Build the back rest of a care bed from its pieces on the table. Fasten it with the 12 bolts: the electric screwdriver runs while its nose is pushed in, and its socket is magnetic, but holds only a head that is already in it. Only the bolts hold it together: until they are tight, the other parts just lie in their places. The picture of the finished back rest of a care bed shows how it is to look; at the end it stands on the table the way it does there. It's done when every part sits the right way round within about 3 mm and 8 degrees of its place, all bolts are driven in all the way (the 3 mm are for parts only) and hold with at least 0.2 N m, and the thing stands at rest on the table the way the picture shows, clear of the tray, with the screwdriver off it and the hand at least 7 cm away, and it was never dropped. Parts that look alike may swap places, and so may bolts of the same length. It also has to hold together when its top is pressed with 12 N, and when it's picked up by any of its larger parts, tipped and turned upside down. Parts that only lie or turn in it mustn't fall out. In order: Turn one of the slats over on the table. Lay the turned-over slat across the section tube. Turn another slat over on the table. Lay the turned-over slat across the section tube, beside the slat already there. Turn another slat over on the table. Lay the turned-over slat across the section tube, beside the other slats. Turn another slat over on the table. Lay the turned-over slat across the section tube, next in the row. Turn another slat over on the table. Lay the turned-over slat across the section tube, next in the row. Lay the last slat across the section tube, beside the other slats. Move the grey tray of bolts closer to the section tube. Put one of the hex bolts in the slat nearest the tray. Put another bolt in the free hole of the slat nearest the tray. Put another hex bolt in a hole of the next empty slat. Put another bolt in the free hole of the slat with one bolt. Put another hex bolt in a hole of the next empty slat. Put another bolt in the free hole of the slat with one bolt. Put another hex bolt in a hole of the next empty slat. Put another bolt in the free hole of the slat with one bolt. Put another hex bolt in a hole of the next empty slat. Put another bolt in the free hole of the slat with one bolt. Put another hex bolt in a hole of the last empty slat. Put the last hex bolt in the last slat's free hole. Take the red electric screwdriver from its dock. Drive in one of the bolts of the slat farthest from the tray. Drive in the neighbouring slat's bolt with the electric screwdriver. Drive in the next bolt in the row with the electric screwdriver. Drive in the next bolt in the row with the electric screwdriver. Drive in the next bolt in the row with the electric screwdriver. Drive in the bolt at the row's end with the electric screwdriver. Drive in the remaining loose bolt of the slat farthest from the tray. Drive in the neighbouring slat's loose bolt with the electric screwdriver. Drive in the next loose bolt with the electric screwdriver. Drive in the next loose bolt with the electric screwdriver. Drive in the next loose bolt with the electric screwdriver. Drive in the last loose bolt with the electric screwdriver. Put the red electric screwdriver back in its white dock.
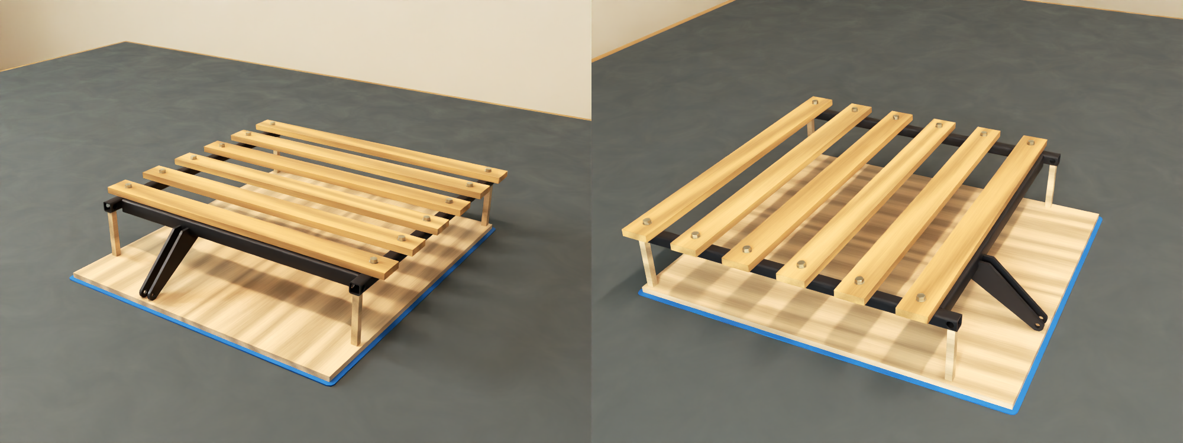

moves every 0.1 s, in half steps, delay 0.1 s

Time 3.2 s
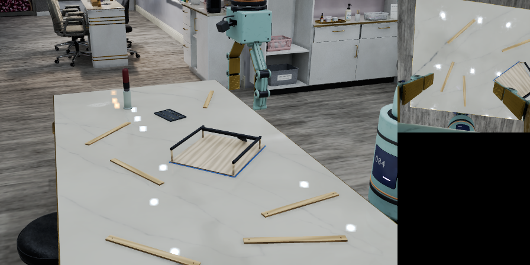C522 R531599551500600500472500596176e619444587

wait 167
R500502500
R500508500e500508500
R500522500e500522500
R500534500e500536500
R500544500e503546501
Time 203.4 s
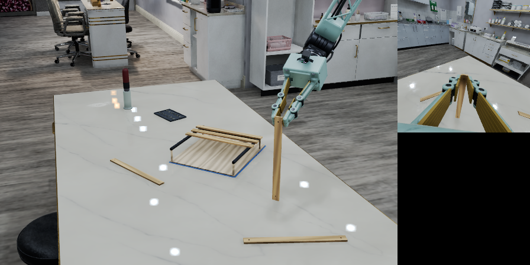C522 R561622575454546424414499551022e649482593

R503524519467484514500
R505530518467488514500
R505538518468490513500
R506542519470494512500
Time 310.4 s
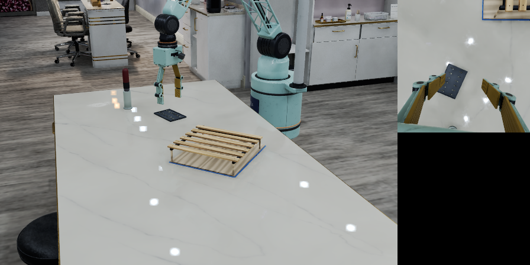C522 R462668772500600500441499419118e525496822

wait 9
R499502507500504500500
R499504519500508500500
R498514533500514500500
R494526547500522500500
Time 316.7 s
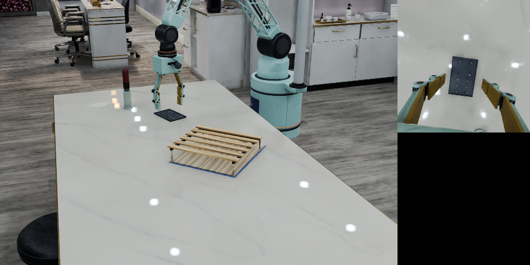C522 R460682788499600500421500439118e517500825

R501520502
R501532502
R501538502
R501534502
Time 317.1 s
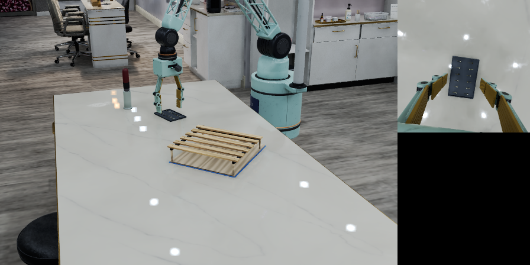C522 R461686788500600500421500439107e514502824

R501524502
R500518500498500501500
R502512499
R502506499
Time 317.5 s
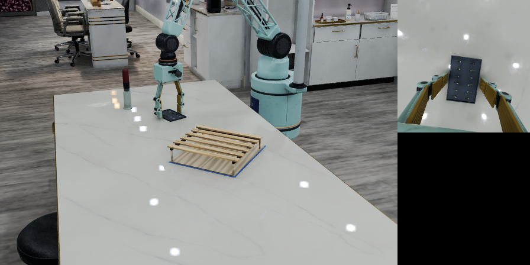C522 R461692789500600500421500439107e511505822

R502504499
hold
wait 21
R500504500498500501490
R500502500498500501490
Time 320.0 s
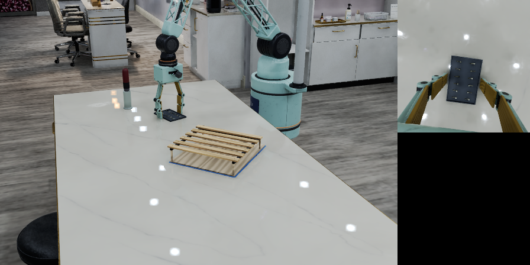C522 R461693789500600500421500439107e510506821

R500498500498500501481
R499494498
R501490497498502501500
R513474491498508501500
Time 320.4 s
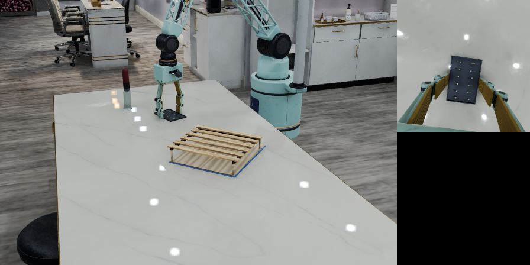C522 R461692789500600500421500439095e511505822

R531456481500514500492
R548448471500522500500
R561458462500528500500
R570472457500530500500
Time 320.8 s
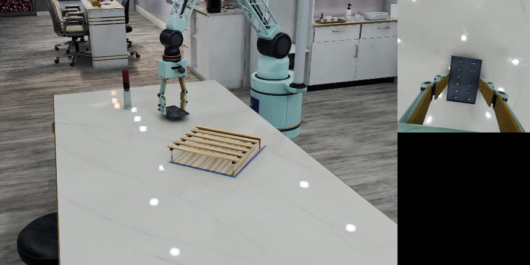C522 R467685785499600500414499448095e518500822

R574482457501530497500
R574490457498530496500
R572496456498532496500
R572506456498532496500
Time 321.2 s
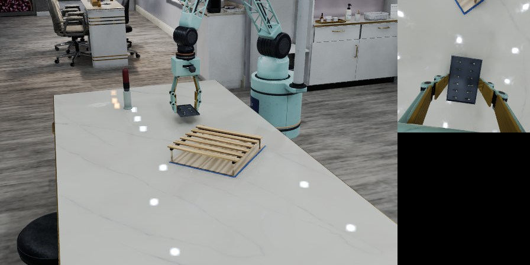C522 R483682775498600500404498471095e530496817

R574514455498532496500
R566522459498528496500
R554526466498524496500
R535522476498516496500
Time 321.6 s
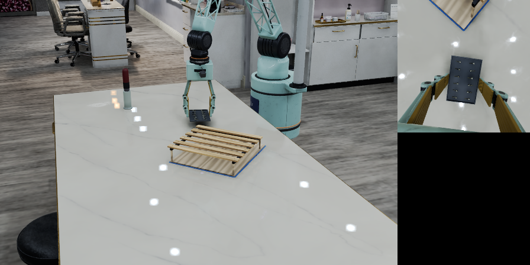C522 R499686765498600500400498495095e537497808

R517514489501508497500
R504506495499504498500
hold
hold
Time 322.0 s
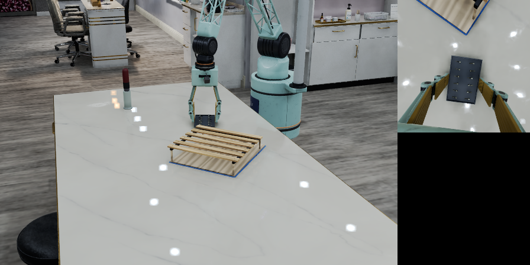C522 R504690762499600500400499504095e537500803

hold
hold
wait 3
R500496500
R500498500
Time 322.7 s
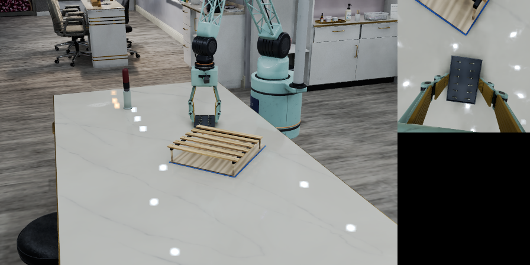C522 R504690762499600500400499504095e537500803

R500502500
R500504500
R500504500
R500502500
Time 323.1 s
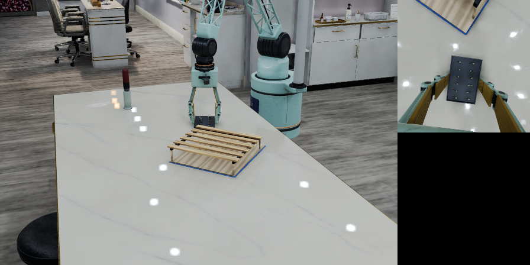C522 R504692762499600500400499504095e536501802

R500494500
hold
hold
hold
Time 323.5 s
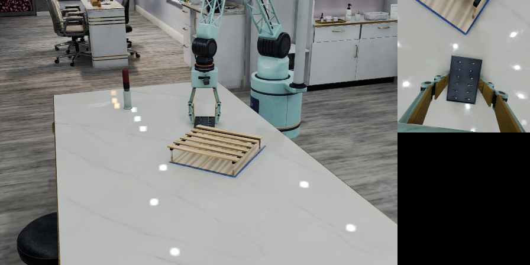C522 R504692762499600500400499504095e536501802

hold
hold
hold
hold
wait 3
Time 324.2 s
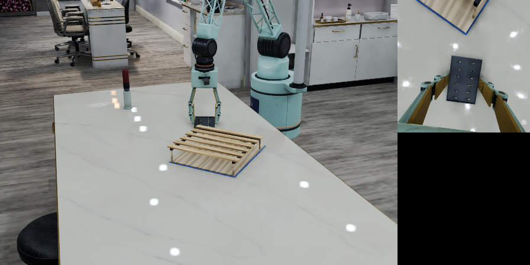C522 R504692762500600500400500504095e536501802

hold
hold
hold
hold
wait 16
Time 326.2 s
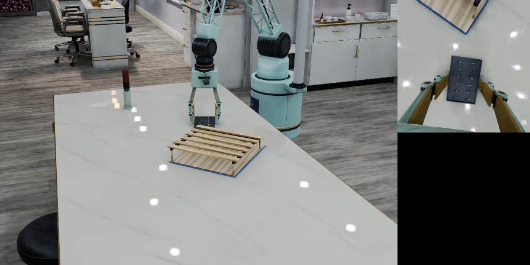C522 R504692762500600500400500504095e536501802

hold
hold
hold
hold
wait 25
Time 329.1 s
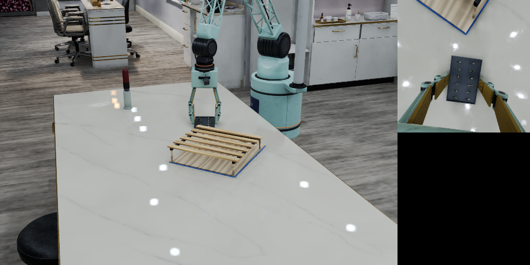C522 R504692762500600500400500504095e536501802

hold
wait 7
R500500500500500500515
hold
hold
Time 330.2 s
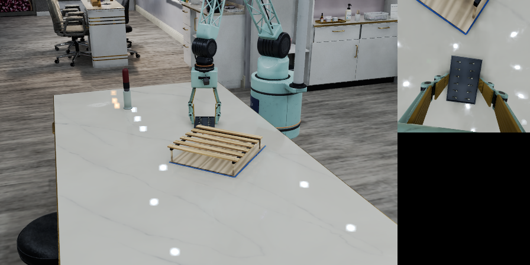C522 R504692762500600500400500504099e536501802

hold
R498498501
R499490503502502499500
R501484502504506500500
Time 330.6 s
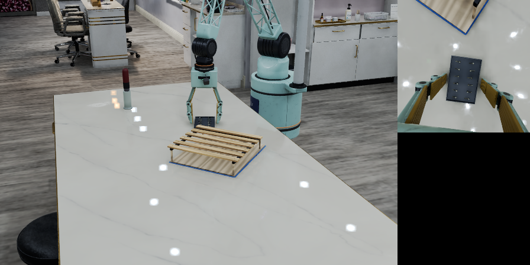C522 R504692762500600500400500504110e536501802

R500482500509510500500
R500484500515516499500
R500486500521522497500
R499488498525526495500
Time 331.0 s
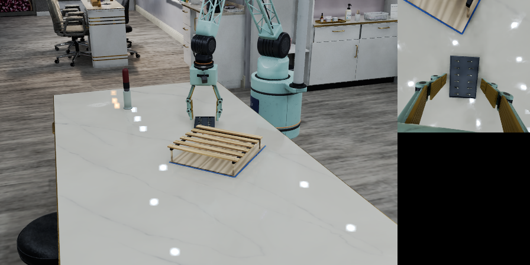C522 R504688762501600508401500514111e538500802

R500490500527528495500
R500490500526526493500
R500490500525526491500
R500490500525526491460
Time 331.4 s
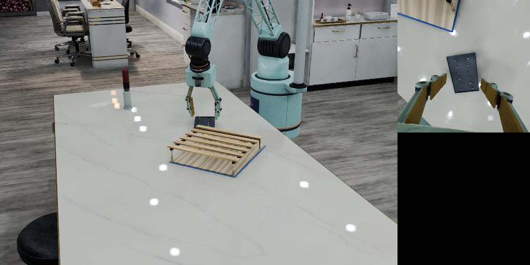C522 R504685762509596525406500534110e536505796

R500492500524526489460
R501490502523528488460
R501490502522528486500
R503490501521526484460
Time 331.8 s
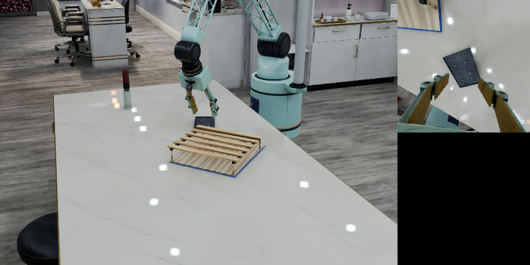C522 R504682762523590537415500553089e530512790

R502490499521526484460
R502490499520528482460
R502490499519528480461
R502490499518528479500
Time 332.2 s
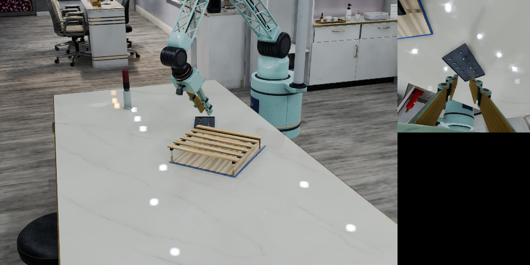C522 R504679762541581543428499569032e521521786

R502490499518528479500
R500490500517528477500
R504490500514528476500
R502490499513528474500
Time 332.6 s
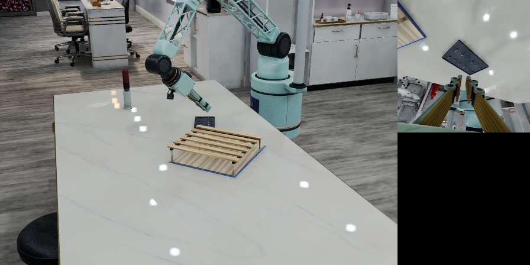C522 R504676762560568542444499583014e510531785

R503492496512528475500
R500498496511528474500
R503502496511530474500
R498510496509530475500
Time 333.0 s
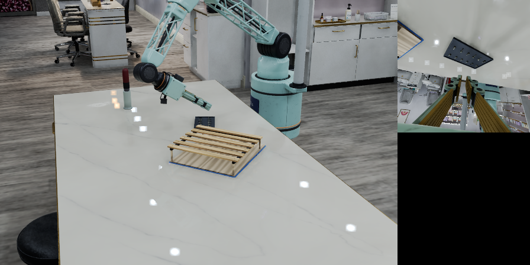C522 R505675761578553533461500592014e499541787

R501510497506530474500
R501514497505528472500
R500518496503528473500
R499528494504526477500
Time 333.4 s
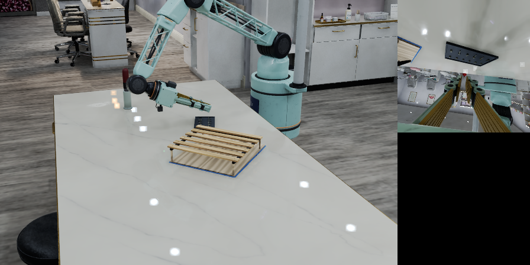C522 R505677760592536518481500598014e487553790

R500544496502518483500
R502552495500512488500
R500540496
R501522497
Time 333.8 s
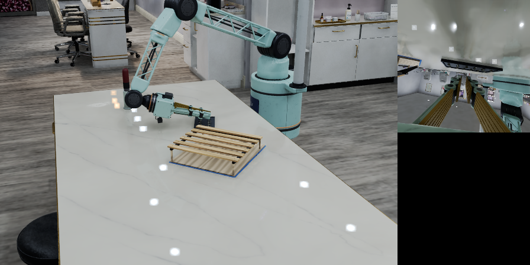C522 R505686759597525508492500600014e478566792

R502510499
hold
R500500500
hold
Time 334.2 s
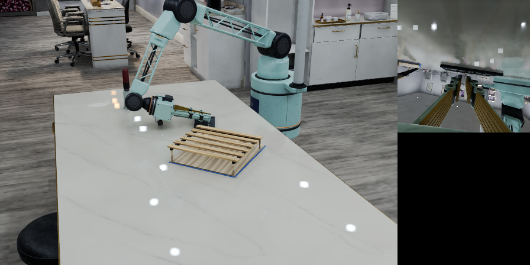C522 R505688759597525507493500600014e477569792

hold
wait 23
R499502498500500500496
R499508498
R497514499500502500500
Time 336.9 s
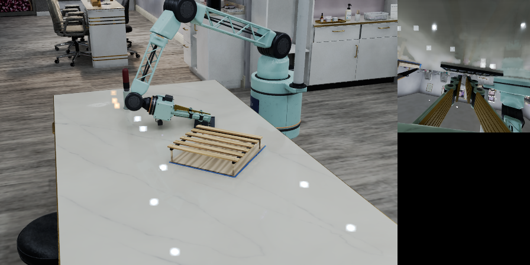C522 R505688759596526507493500600014e477569792

R497512499
R497508499
R500506500
R501506502
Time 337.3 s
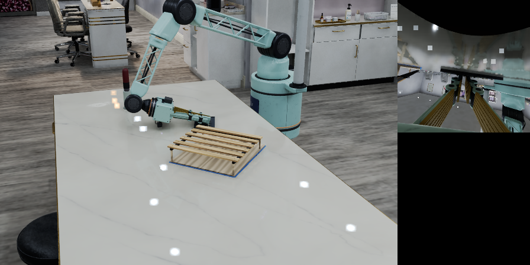C522 R504691758597525506494500600010e476571792

R500506500
R500504500
hold
R500504500
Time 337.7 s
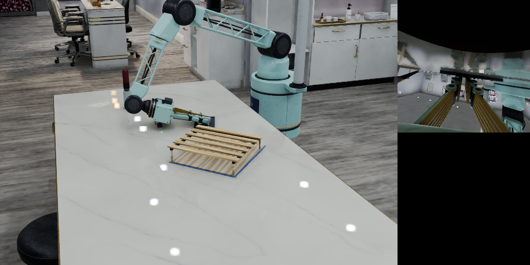C522 R504692759597525506494500600010e475572791

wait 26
R500504500499500503495
R500504500499500503495
R500504500500500500495
R499504498500500500494
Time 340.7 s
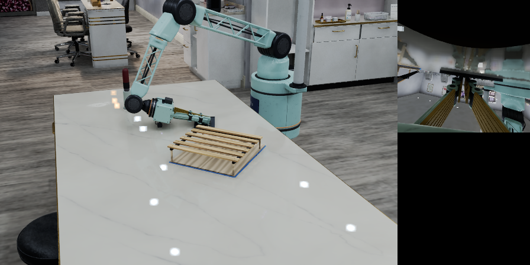C522 R504692759596526506494500600006e476571792

R499502498
hold
R500500500
R500494500
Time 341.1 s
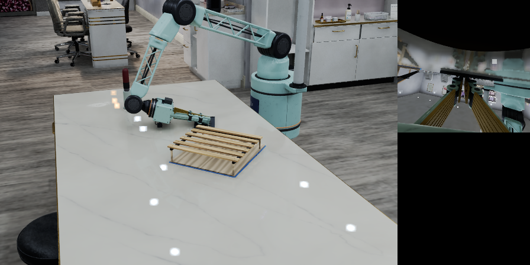C522 R504692758597525506494500600005e476571791

R499484498500500504500
R499466498500496512500
R500448496498494517500
R498438492498492526500
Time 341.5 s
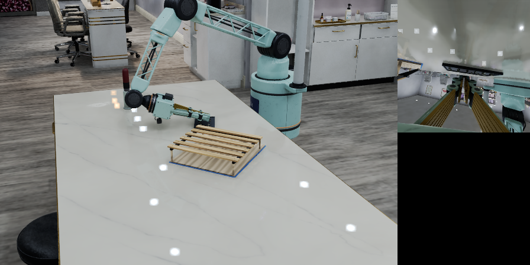C522 R504686758595530507493500600005e478566792

R497434490498488530500
R499428489499488532500
R498424488498488533500
R499426487497488531500
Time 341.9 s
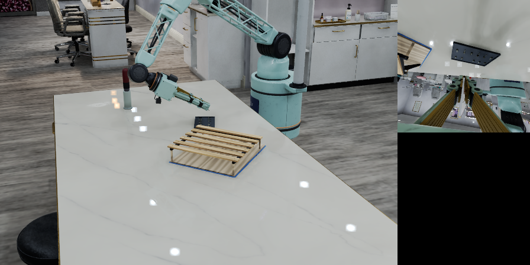C522 R504671756585551513486499599005e491543794

R498428480496488530500
R495430475496488530500
R494432472494488531500
R492438461494488531500
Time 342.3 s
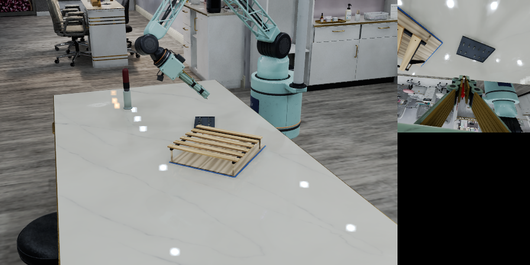C522 R503655751569570517477498597005e509522798

R494446451494488531500
R493460442492488532500
R493472438490490533500
R491490434490490531500
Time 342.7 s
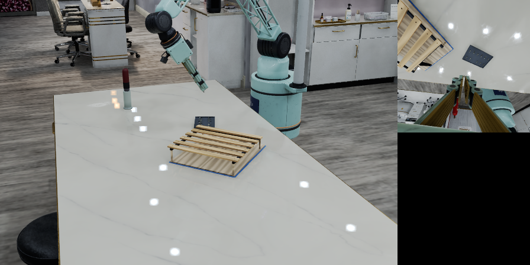C522 R501644740549585519469497595005e524509799

R490506432490490531500
R490524432488490532500
R492536436486488533500
R492544440485488531500
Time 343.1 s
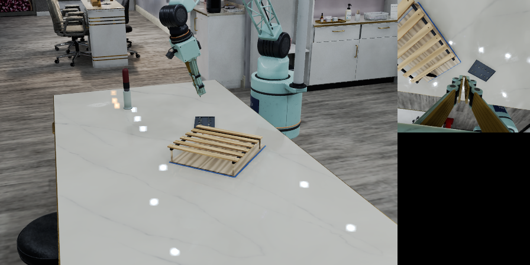C522 R499646725528595516462495592005e535506795

R492550443485490531500
R490554448483490532500
R492558452483488532500
R494556460484490529500
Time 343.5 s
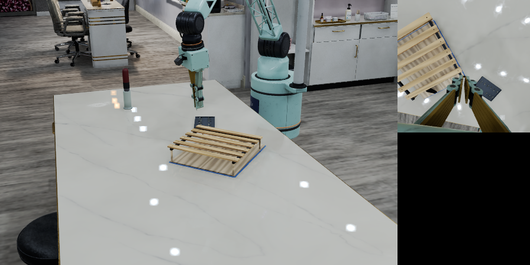C522 R497657713506599509455495589005e542506789

R494552469486492524500
R497538481488494516500
R498524492493496508500
R499512498
